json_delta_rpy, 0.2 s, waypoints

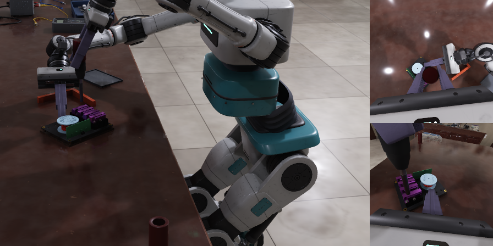R 581 52 31, 0 85 -53, 100 0 1, 0. L 536 22 188, 43 0 -90, 1 -100 1, 37. Base. Camera 589 1675 758, -20 -88 -42, -98 21 4

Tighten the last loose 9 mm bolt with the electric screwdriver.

{"right": {"position": {"x": 0.1, "y": -0.2, "z": -1.7}, "rotation": {"roll": -0.3, "pitch": 0.1, "yaw": 0.0}}, "left": {"position": {"x": 10.1, "y": 23.1, "z": 1.9}, "rotation": {"roll": 0.1, "pitch": 0.1, "yaw": 0.1}, "grip": 0.20}}
